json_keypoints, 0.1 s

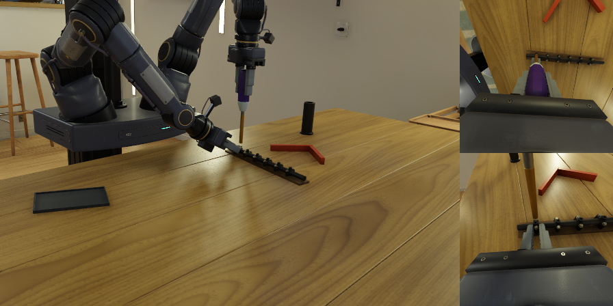R 429 114 24, 14 84 -53, 99 -16 0, 11. L 434 137 193, -1 0 -100, 99 -16 -1, 31. Base. Camera 1265 -798 397, -65 70 -30, 72 69 5
{"right": {"points": [412.2, 12.8, 86.7, 413.4, 116.1, 23.7, 443.9, 111.1, 23.6]}, "left": {"points": [435.2, 137.2, 313.3, 459.3, 132.5, 193.1, 408.7, 140.8, 193.5]}, "base": [0.0, 0.0, 0.000]}

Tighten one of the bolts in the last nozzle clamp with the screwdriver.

{"right": {"points": [412.1, 13.0, 85.7, 414.5, 115.7, 22.2, 442.2, 111.2, 22.2]}, "left": {"points": [435.7, 138.8, 310.6, 444.8, 136.3, 190.6, 425.0, 139.5, 190.7]}, "base": [0.1, 0.0, 0.000]}
